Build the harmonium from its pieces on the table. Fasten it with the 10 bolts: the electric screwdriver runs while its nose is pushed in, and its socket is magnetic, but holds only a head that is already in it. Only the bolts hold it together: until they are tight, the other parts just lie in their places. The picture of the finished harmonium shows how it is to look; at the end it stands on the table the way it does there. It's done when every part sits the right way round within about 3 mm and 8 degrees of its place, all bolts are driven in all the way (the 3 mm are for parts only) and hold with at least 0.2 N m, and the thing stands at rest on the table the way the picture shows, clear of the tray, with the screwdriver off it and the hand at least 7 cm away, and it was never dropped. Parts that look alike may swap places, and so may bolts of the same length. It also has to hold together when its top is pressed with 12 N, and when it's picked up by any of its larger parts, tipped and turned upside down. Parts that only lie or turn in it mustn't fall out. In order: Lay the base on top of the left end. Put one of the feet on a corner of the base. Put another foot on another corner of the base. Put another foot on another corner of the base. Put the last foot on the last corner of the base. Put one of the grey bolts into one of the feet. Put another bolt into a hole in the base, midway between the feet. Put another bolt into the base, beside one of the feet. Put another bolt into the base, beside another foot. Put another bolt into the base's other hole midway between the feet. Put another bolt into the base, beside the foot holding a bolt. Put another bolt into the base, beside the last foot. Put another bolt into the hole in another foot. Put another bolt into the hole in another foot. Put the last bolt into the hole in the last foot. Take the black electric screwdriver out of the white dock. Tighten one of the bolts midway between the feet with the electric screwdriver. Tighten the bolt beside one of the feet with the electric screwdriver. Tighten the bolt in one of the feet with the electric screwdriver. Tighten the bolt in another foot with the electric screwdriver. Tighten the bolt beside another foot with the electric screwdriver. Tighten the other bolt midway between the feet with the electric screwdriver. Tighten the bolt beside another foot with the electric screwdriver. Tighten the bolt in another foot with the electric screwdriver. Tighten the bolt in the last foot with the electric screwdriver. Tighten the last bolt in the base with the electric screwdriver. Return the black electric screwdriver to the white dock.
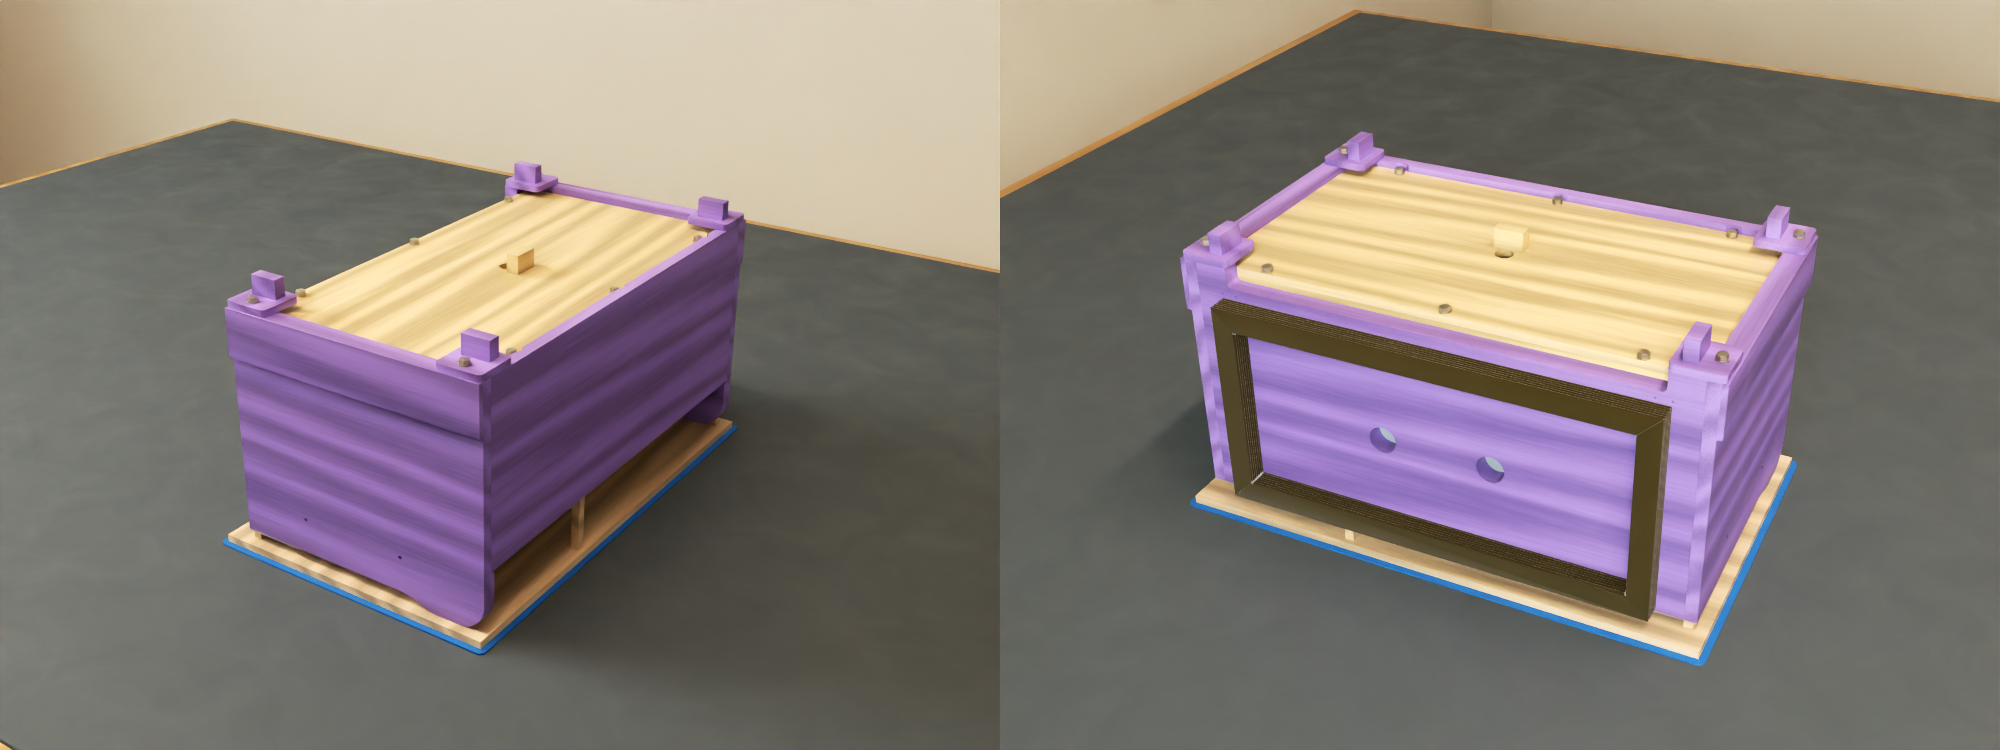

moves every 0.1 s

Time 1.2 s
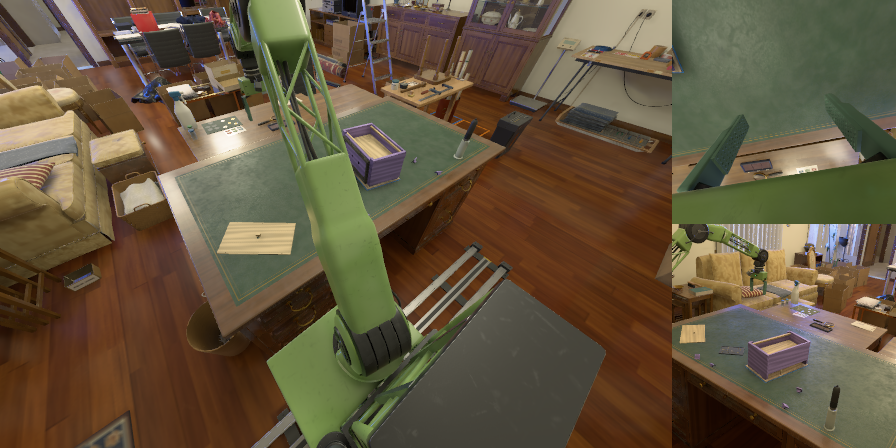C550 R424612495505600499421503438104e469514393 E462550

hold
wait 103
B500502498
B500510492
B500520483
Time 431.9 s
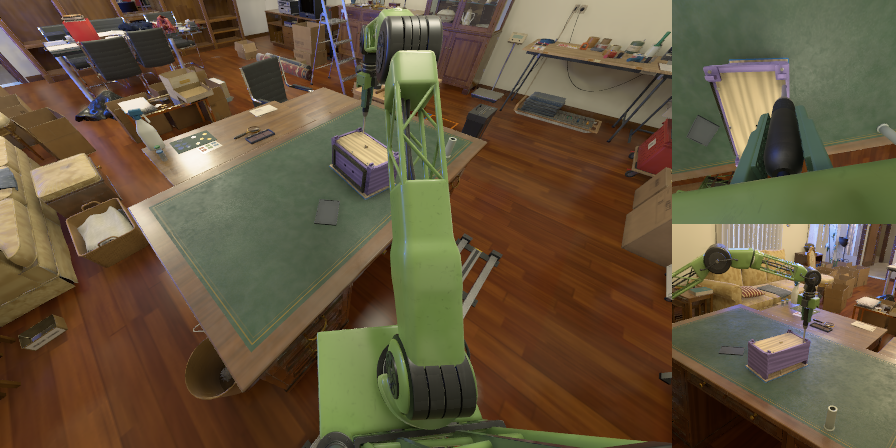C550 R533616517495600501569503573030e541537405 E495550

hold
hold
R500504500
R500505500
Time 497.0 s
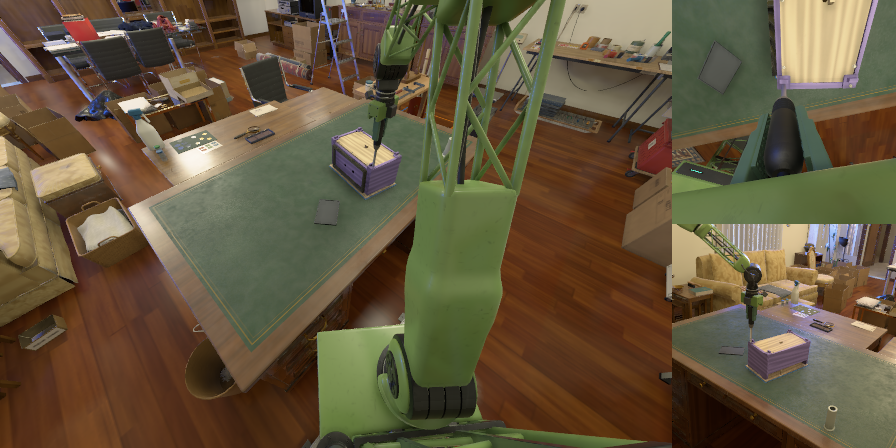C550 R539614443495600501568503573030e545486350 E495550

R502488500
R504484502
R514480509
R526481518
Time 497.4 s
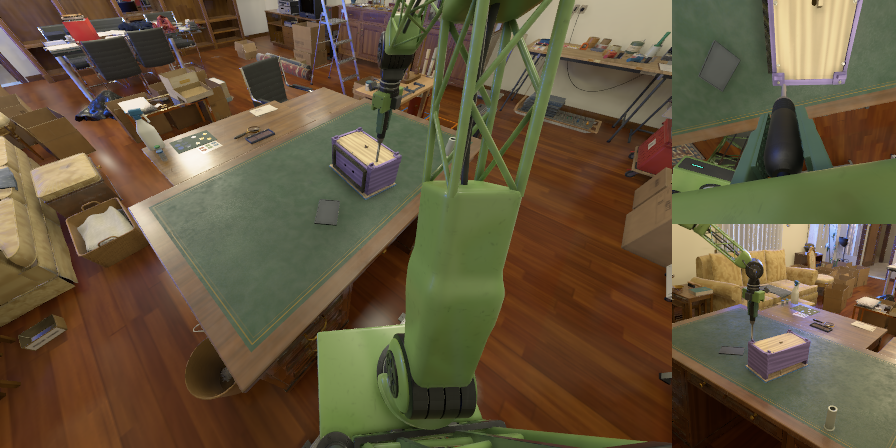C550 R543607446496600500568503573030e546486349 E495550

R536487525
R541493528
R543500529
R541505528
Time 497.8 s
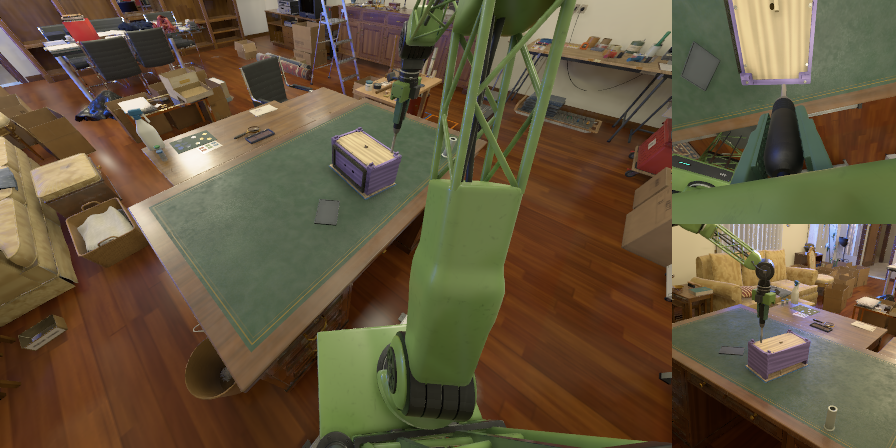C550 R558605456495600500568504573030e554490356 E495550

R532511523
R523513516
R512512509
R505511503
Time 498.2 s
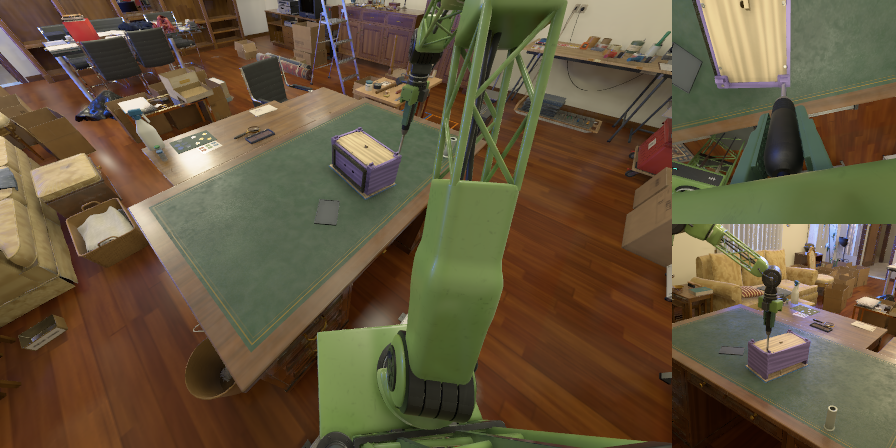C550 R569610464495600500568503573030e559496364 E495550

R501508500
R501504500
R500502500
R500503500
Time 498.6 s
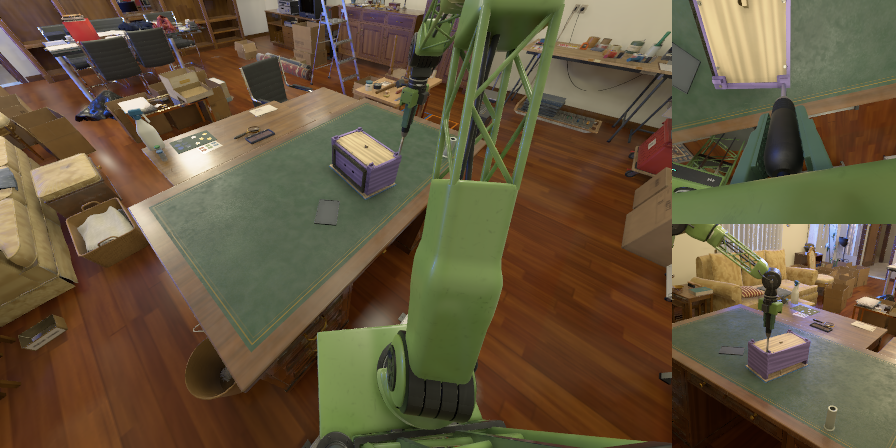C550 R569612464495600500568504573030e560496365 E495550

R500505500
R501506500
R500505500
R500505500
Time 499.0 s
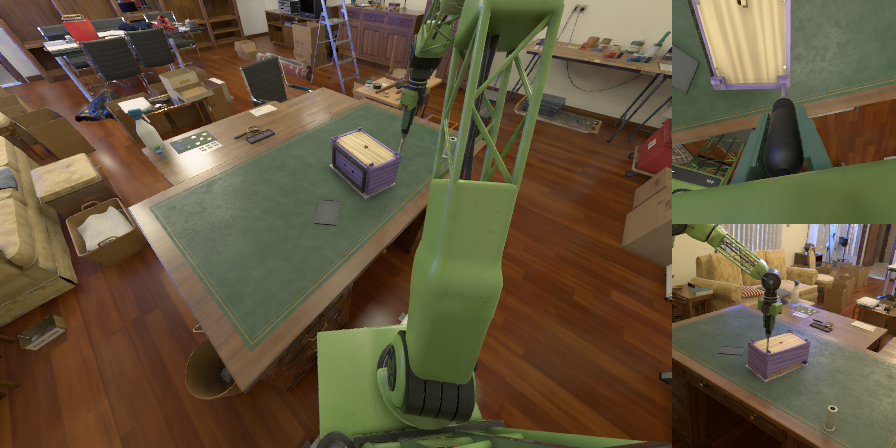C550 R569613464495600500568503573030e560497365 E495550

R500504500
hold
hold
R500502500
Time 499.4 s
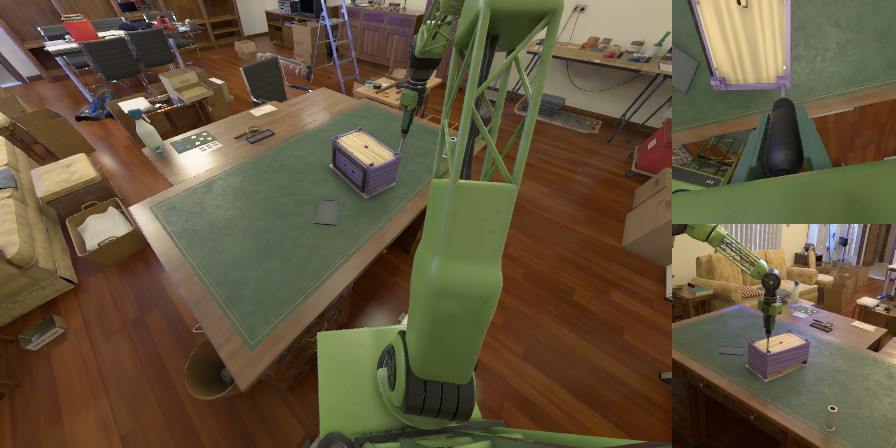C550 R569613464495600500568503573030e560497365 E495550

R501501500
R501500500
hold
R500501500
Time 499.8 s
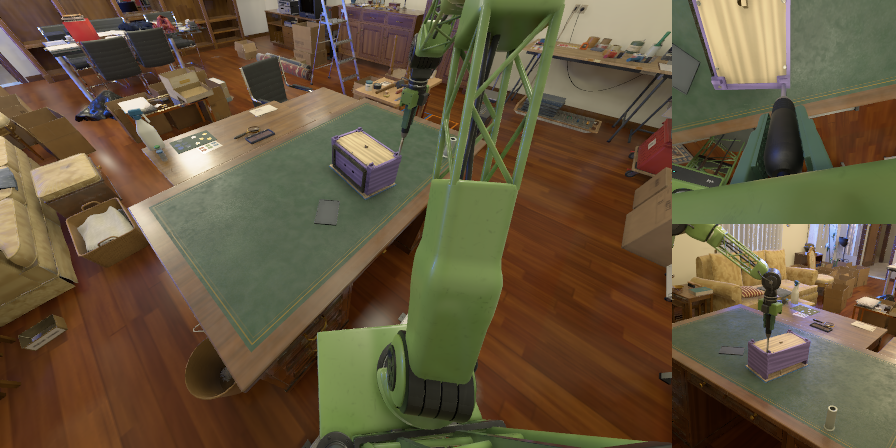C550 R569613464495600500568503573030e560496365 E495550

hold
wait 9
R501503500
R501504500
R500505500
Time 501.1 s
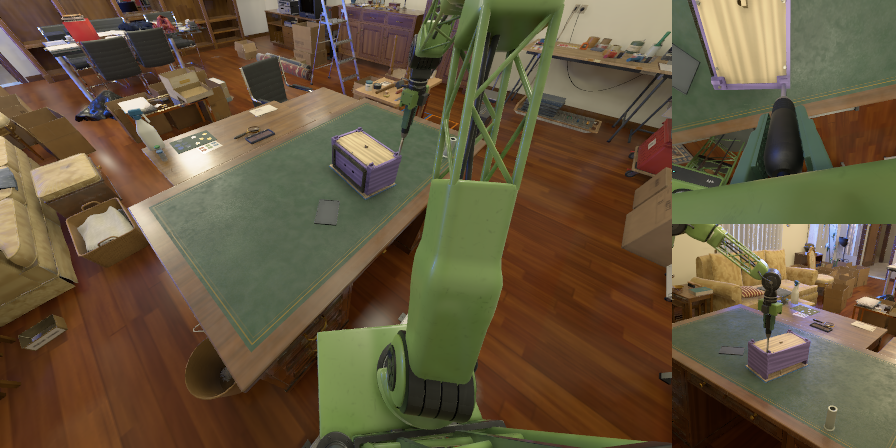C550 R569613464495600500568504573030e560497365 E495550

R500505499
hold
hold
R500504500
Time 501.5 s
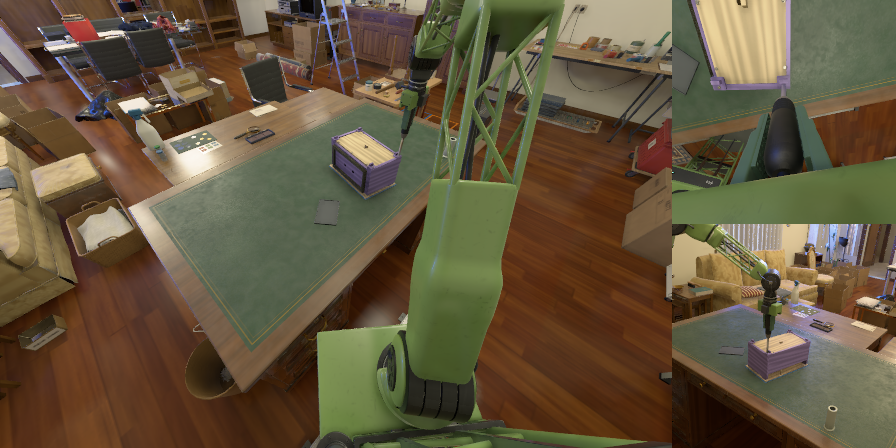C550 R569614464495600501568503573030e560496365 E495550

hold
R501504500
hold
hold
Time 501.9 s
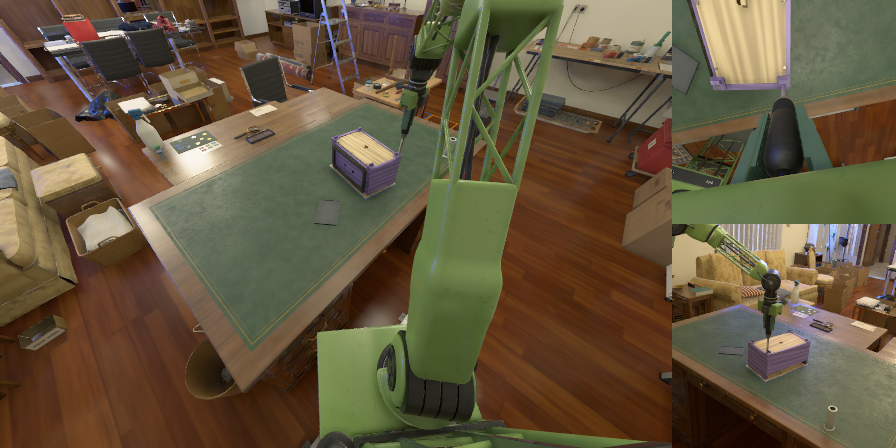C550 R569614464495600500568503573030e560497365 E495550

hold
R500504499
hold
hold
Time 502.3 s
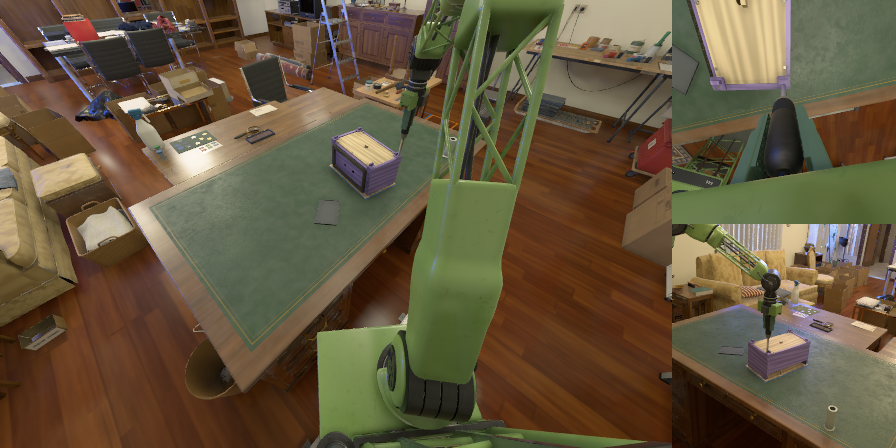C550 R569614464495600501568503573030e560497365 E495550

R501504500
hold
R500505500
hold
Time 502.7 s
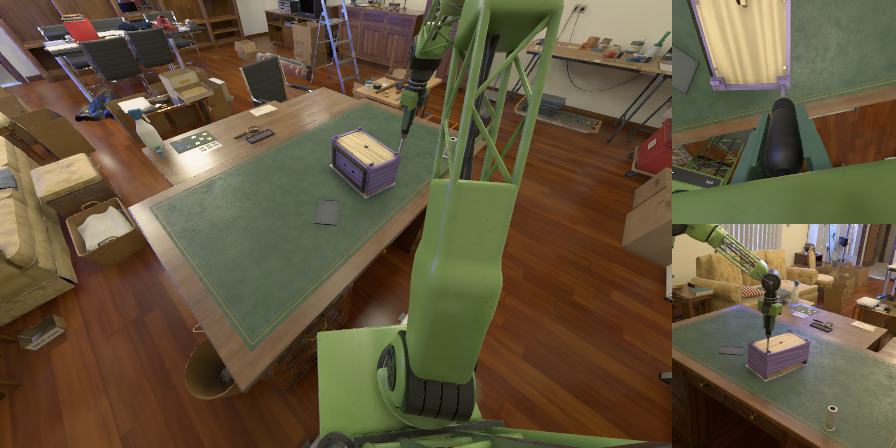C550 R569614464495600500568503573030e560497366 E495550

hold
hold
hold
hold
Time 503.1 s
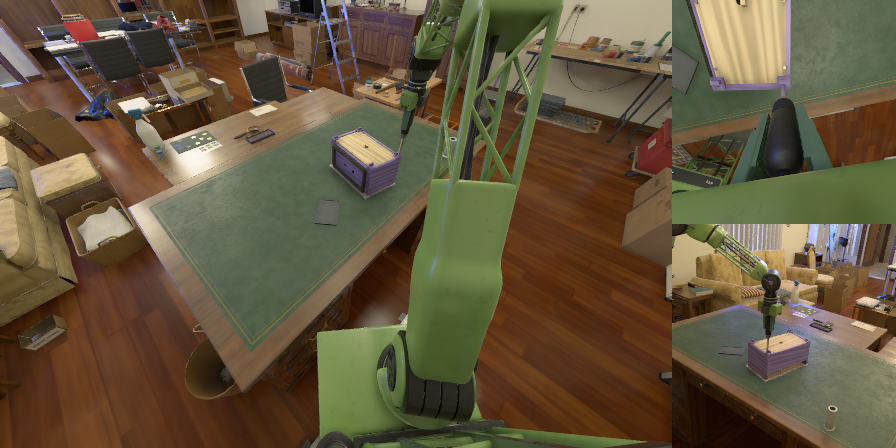C550 R569614464495600500568503573030e560497366 E495550

hold
hold
hold
R501505500
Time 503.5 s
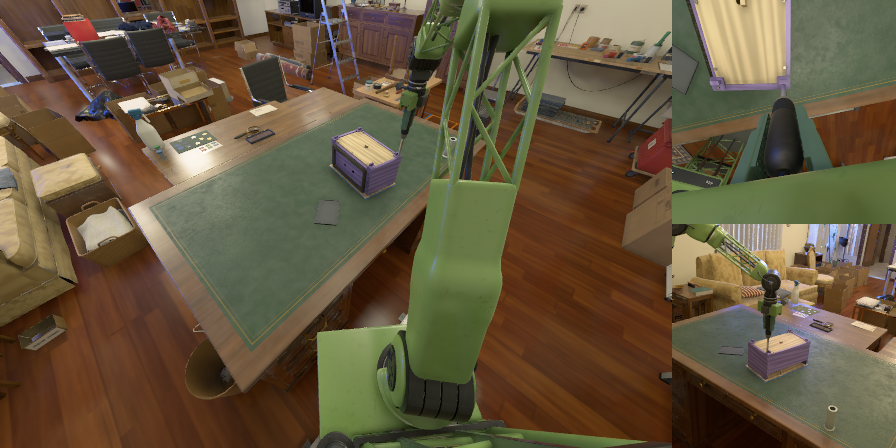C550 R569614464495600500568503573030e560497366 E495550

hold
R500505500
hold
hold
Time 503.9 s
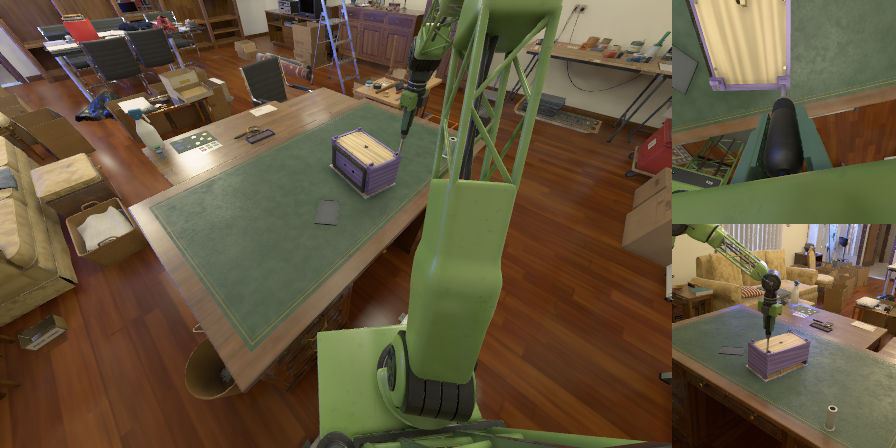C550 R569615464495600500568503573030e560497366 E495550

hold
hold
hold
hold
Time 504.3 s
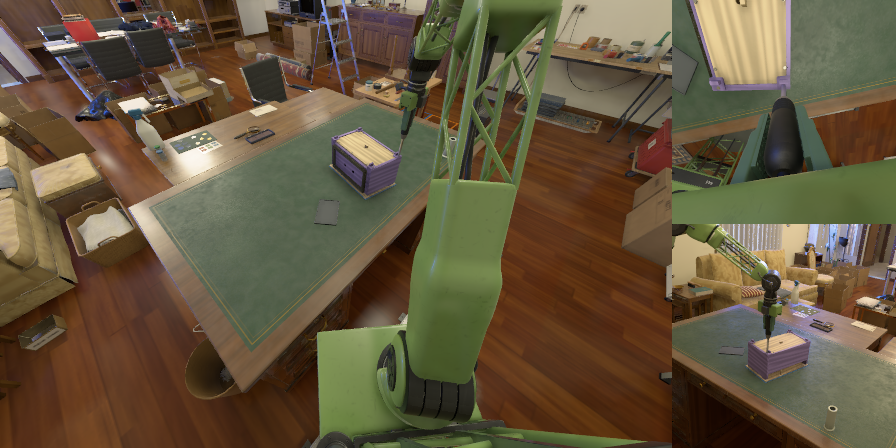C550 R569615464495600500568503573030e560497366 E495550

hold
hold
hold
hold
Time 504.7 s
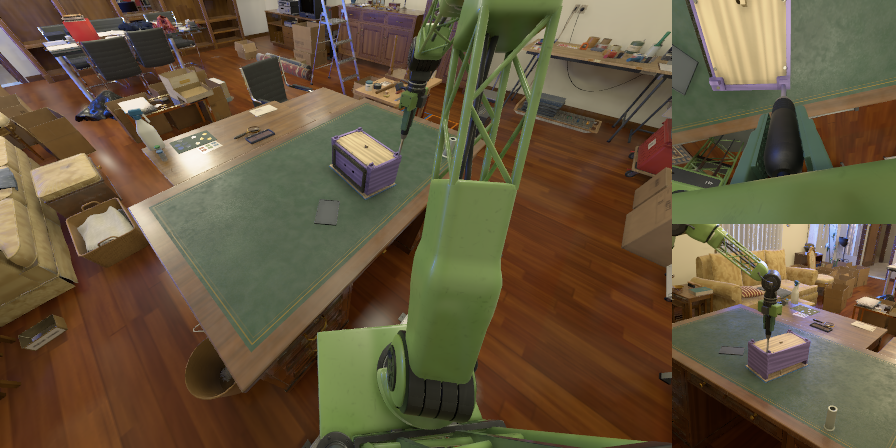C550 R569615464495600500568503573030e560497366 E495550

hold
hold
hold
hold
R501503500
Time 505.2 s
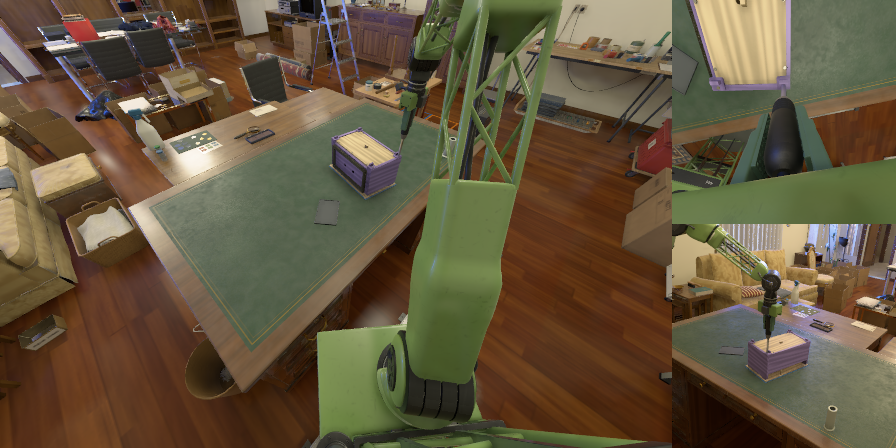C550 R569615464495600500568503573030e560497366 E495550

R501498500
R500493501
R498489504
R495487510
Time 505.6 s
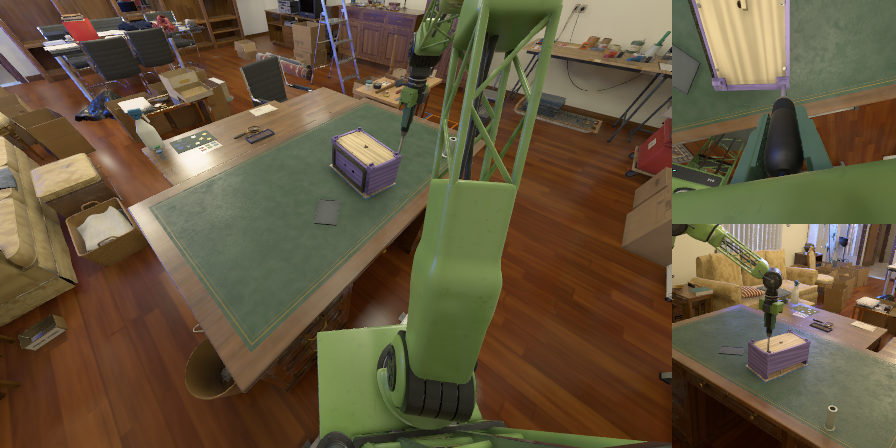C550 R569611465496600500568503573030e559497365 E495550

R490494516
R486503520
R490508514
R496508507
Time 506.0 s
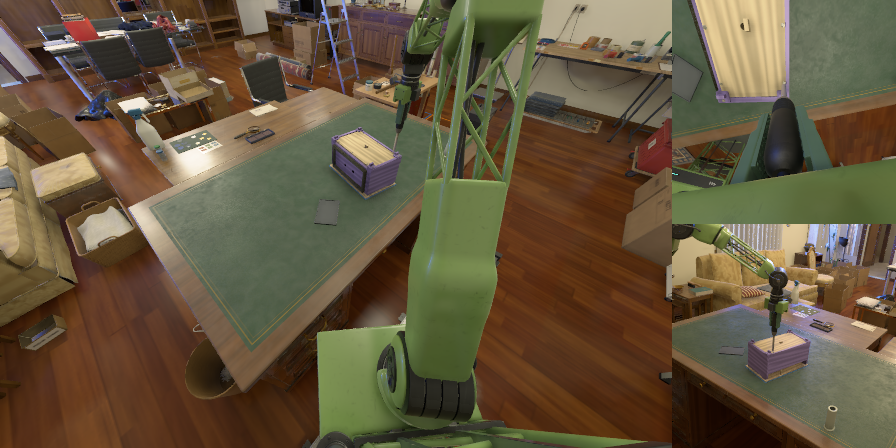C550 R564613471496600500568503573030e557500370 E495550

R499507502
R500505500
R500503500
R500503500
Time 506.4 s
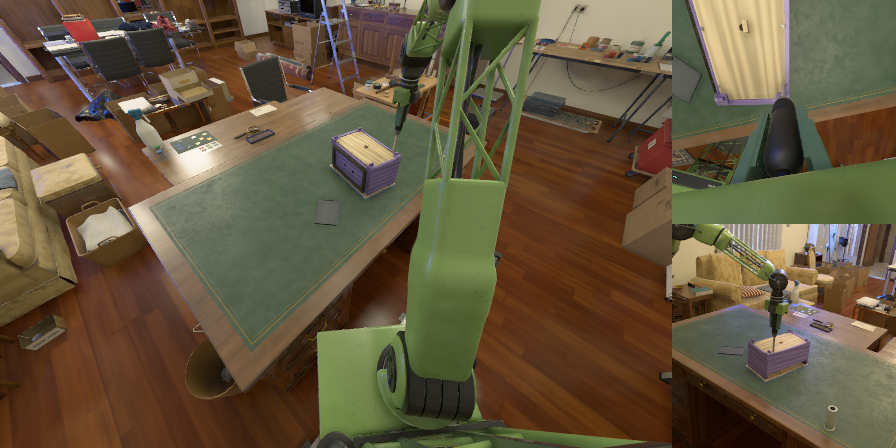C550 R564614472495600500568503573030e557501371 E495550

R500505500
R500506500
R500506500
R500506501
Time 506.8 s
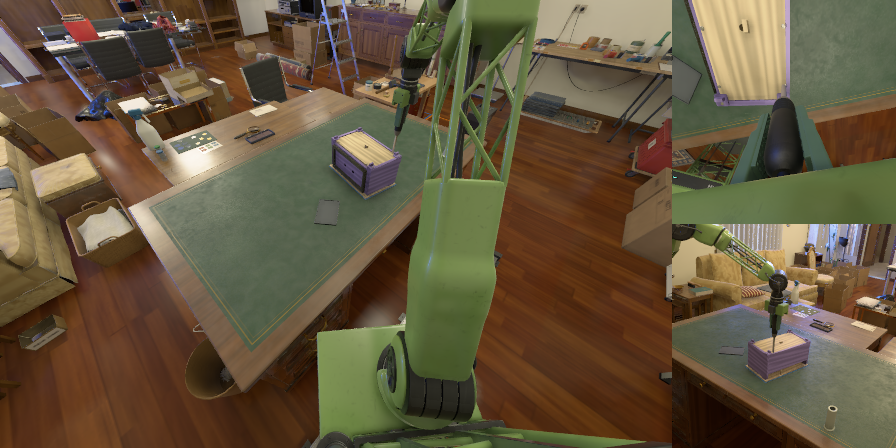C550 R564615472495600500568503573030e557501372 E495550

hold
R501504500
hold
R500501499
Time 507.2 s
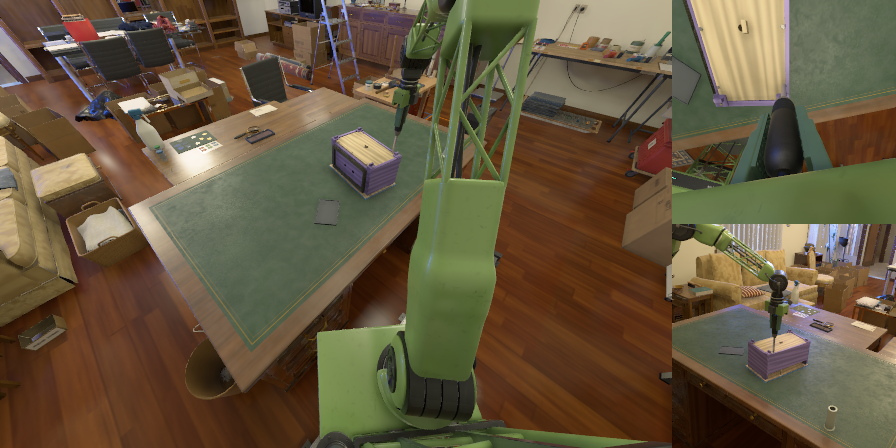C550 R564615472495600500568503573030e557501372 E495550

R500500499
hold
R501501500
hold
